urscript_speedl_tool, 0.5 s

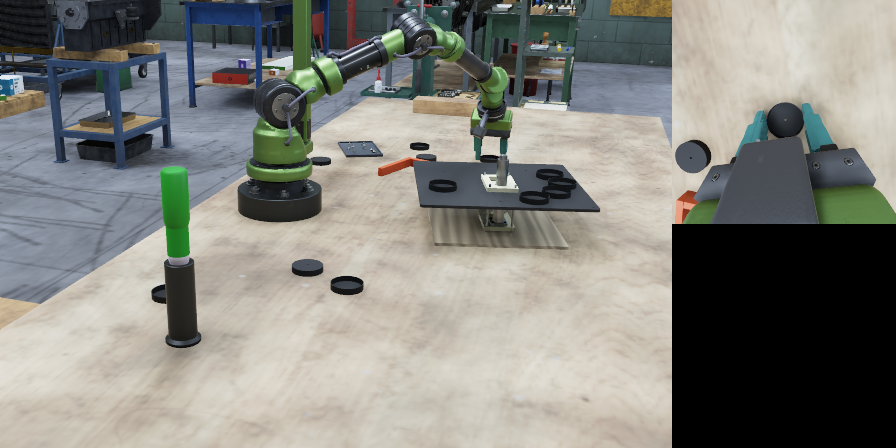R 395 484 1919, 13 91 40, 95 0 -30, 51. Camera 504, 0 33 94, 100 -1 0

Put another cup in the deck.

speedl(in_tool([-0.014, 0.009, -0.066, -0.04, 0.00, 0.08]), a=5)
rq_move(144)
